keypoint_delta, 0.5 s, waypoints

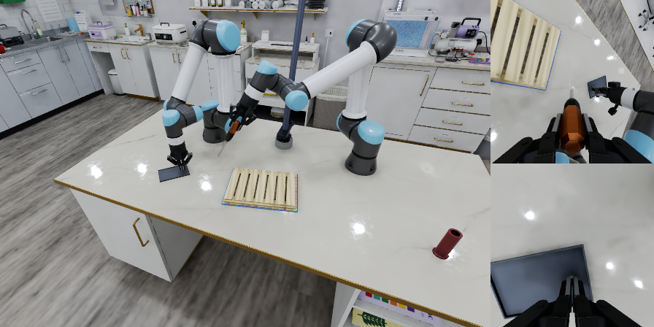R -340 773 1013, 1 100 0, 99 -1 17, 1. L -56 546 1019, -50 86 -9, -85 -51 -11, 29. Camera 805, -2 60 80, 100 3 0

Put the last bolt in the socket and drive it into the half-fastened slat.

R505474496527501507519498499 L500499500517510502484491498
